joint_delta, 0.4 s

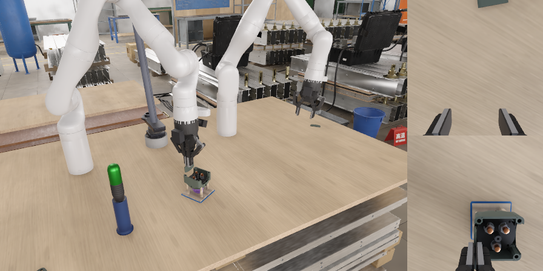R joints 52 33 12 99 -9 48 82, 396 -12 120, 1 0 -100, 89 46 0, 2. L joints -73 28 -21 114 5 47 -69, 266 610 115, 1 -16 -99, 87 49 -7, 54. Camera 1184 -330 605, -82 39 -43, 45 89 -3

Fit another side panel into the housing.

R500500500500500501500498 L468551554452553440496500
